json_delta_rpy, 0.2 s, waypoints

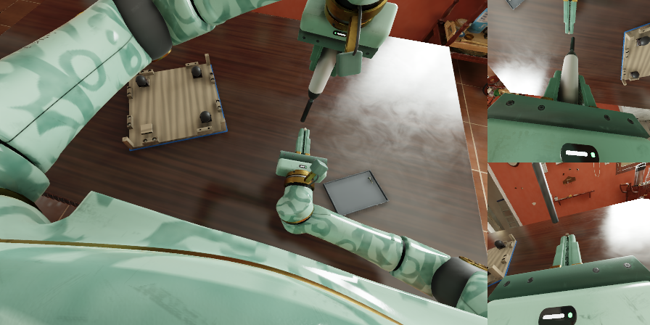R 479 -44 854, 100 10 0, 10 -100 -1, 3. L 497 -30 1051, 32 -3 -95, 9 100 0, 30. Base. Camera 138 18 1321, 42 13 -90, 29 -96 0

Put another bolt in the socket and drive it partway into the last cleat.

{"right": {"position": {"x": -0.1, "y": 0.1, "z": -0.2}, "rotation": {"roll": -0.3, "pitch": 0.6, "yaw": 0.0}, "grip": 0.05}, "left": {"position": {"x": -1.9, "y": -10.9, "z": 4.9}, "rotation": {"roll": -0.3, "pitch": -0.1, "yaw": -0.1}, "grip": 0.00}, "base": {"forward": 0.1, "left": -0.5, "turn_left": 0.0}}
